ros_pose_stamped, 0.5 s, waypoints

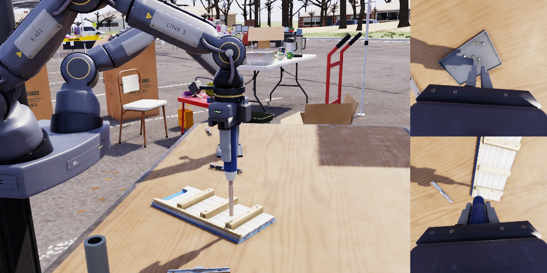R 600 -134 955, -1 0 -100, 27 96 0, 30. L 508 499 808, -1 0 -100, 44 90 0, 9. Base. Camera 738 -965 1231, -22 94 -27, 98 22 -4
right_pose: {position: {x: 0.6002, y: -0.1337, z: 0.9546}, orientation: {x: -0.137, y: -0.991, z: 0.001, w: 0.003}}
right_gripper: {position: 0.0305}
left_pose: {position: {x: 0.5078, y: 0.4987, z: 0.8075}, orientation: {x: -0.225, y: -0.974, z: 0.001, w: 0.003}}
left_gripper: {position: 0.0093}
base: {forward: 0.0000, left: 0.0000, turn_left: 0.000}

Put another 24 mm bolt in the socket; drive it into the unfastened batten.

right_pose: {position: {x: 0.5997, y: -0.1337, z: 0.9701}, orientation: {x: -0.137, y: -0.991, z: 0.001, w: 0.002}}
right_gripper: {position: 0.0000}
left_pose: {position: {x: 0.5075, y: 0.4982, z: 0.7806}, orientation: {x: -0.225, y: -0.974, z: 0.001, w: 0.003}}
base: {forward: 0.0001, left: 0.0000, turn_left: 0.000}
